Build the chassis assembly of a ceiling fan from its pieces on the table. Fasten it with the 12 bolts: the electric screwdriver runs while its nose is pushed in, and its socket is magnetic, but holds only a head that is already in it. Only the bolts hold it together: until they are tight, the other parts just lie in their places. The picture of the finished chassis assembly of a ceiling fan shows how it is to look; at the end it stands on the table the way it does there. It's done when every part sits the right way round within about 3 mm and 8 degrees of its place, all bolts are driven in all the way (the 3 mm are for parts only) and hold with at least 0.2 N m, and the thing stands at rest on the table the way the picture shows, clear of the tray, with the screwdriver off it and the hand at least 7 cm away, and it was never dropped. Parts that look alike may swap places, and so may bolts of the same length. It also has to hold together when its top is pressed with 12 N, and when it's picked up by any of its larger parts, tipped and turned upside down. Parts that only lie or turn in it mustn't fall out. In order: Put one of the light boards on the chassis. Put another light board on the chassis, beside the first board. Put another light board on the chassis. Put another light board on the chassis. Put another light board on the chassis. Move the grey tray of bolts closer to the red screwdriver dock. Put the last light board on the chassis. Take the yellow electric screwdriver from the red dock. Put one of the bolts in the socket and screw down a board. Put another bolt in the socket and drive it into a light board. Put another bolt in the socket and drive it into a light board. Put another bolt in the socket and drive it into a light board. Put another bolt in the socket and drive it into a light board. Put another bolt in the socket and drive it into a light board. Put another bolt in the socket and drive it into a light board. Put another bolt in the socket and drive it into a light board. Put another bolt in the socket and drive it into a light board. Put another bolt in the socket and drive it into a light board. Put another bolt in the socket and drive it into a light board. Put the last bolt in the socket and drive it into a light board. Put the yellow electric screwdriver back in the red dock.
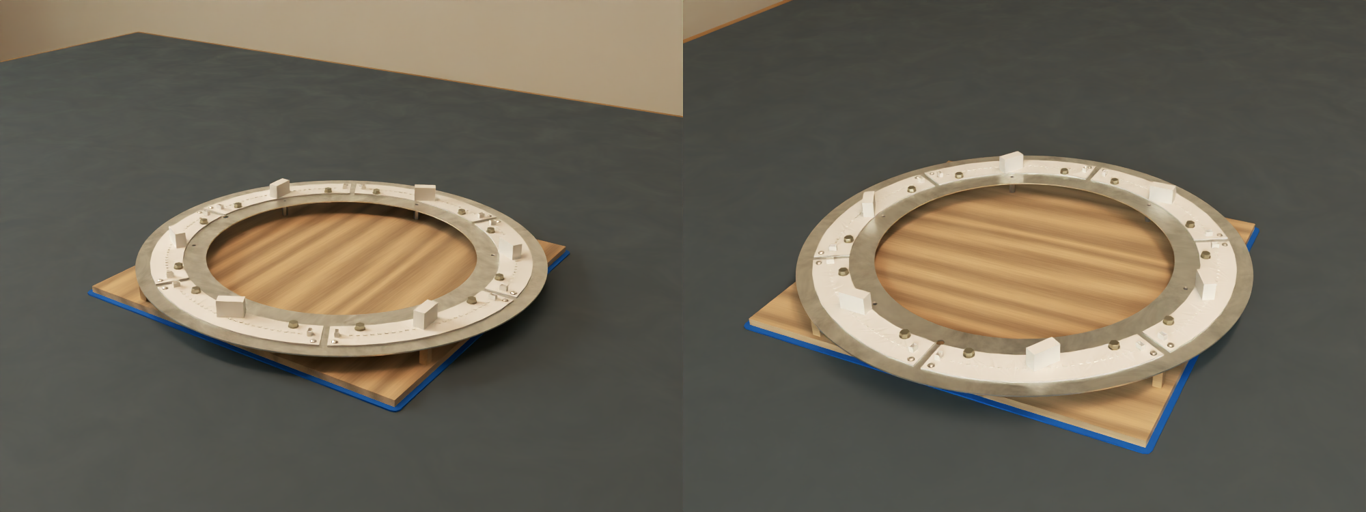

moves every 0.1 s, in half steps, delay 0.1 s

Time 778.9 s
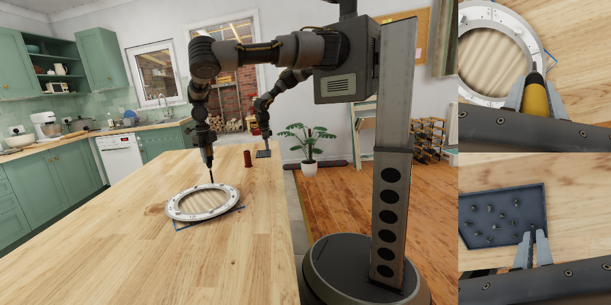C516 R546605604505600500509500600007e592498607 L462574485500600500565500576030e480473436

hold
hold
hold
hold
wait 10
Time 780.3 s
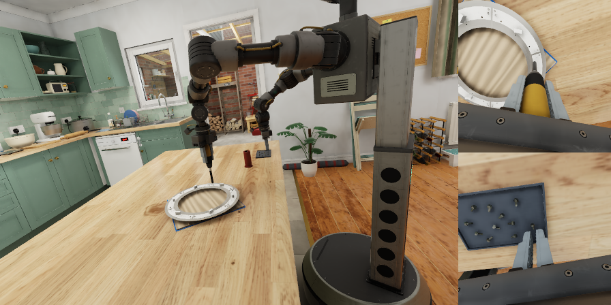C516 R546605604505600500509500600007e592498607 L462574485500600500565500576030e480473436

hold
hold
hold
hold
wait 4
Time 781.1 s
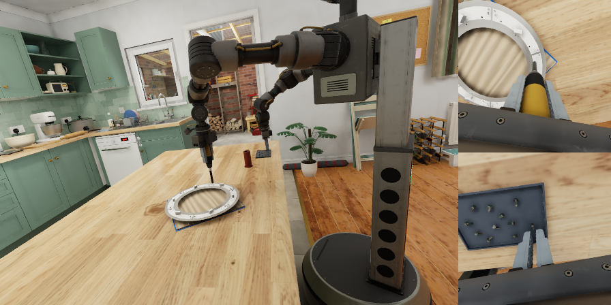C516 R546605604505600500509500600007e592498607 L462574485500600500565500576030e480473436

hold
hold
hold
hold
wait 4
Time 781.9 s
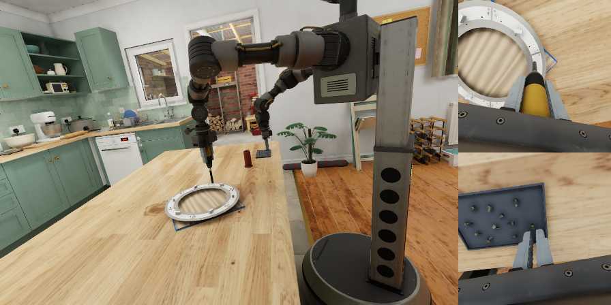C516 R546605604505600500509500600007e592498607 L462574485500600500565500576030e480473436

hold
hold
hold
hold
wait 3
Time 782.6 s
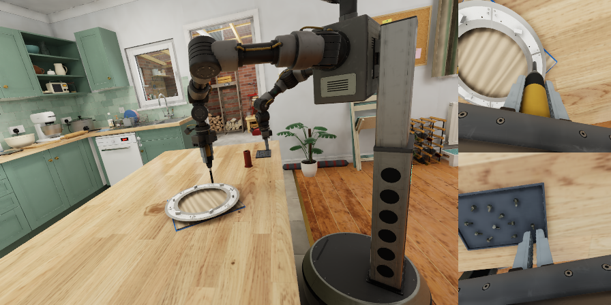C516 R546605604505600500509500600007e592498607 L462574485500600500565500576030e480473436

R502504500 L502500498
R502508498500498500500 L502504498498500500500
R502512498 L502506498
R502512500500498500500 L502504500
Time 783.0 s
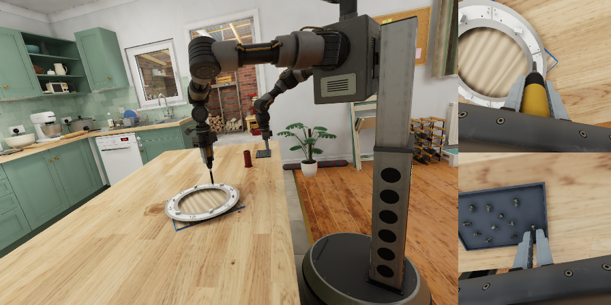C516 R547606603505600500508500600007e592498607 L462574485500600499565501576030e480473436

R500510500 L502502500
R500506498 L502500500
R500504498 L500500500
R500502500500500500503 L500500498
